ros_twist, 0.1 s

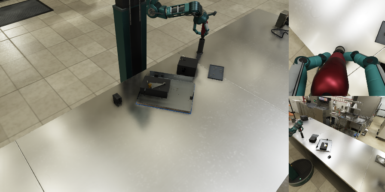R 358 254 164, 14 28 -95, 31 -92 -22, 28, tips 0 -23 153, 21 12 152, -17 10 148. Base. Camera 1154 -1002 932, -54 48 -69, 67 74 0

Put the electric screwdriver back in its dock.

twist: {linear: {x: -0.003, y: 0.000, z: -0.039}, angular: {x: 0.00, y: 0.00, z: 0.00}}
gripper: {position: 0.013}
thumb: {thumb_x: 0.000, thumb_y: 0.000, thumb_z: 0.000}
index: {index_x: 0.000, index_y: 0.000, index_z: 0.000}
middle: {middle_x: 0.000, middle_y: 0.000, middle_z: 0.000}
cmd_vel: {linear: {x: 0.000, y: 0.000}, angular: {z: 0.00}}
